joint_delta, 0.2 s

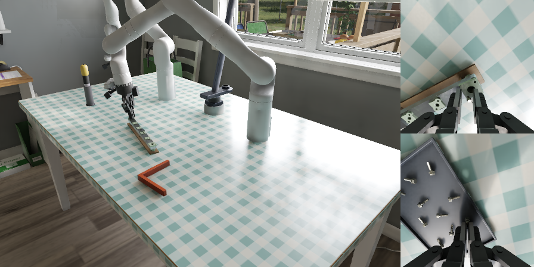R joints -60 42 29 113 -35 34 94, 133 -743 788, 0 0 -100, -31 -95 0, 2. L joints 56 53 7 70 -9 64 -4, 391 -128 820, -10 7 -99, -68 -73 2, 15. Camera 981 1032 1339, -59 -68 -44, -76 65 -1

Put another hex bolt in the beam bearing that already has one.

R499502498500498497502498 L500500500501500499500499
